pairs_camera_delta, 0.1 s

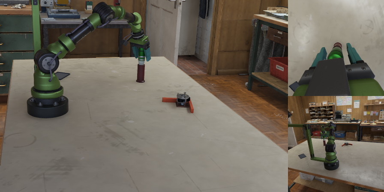R -7 -207 2033, 19 78 59, 76 26 -59, 68. Camera 633, 5 -94 -34

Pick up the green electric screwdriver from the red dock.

grip=-40
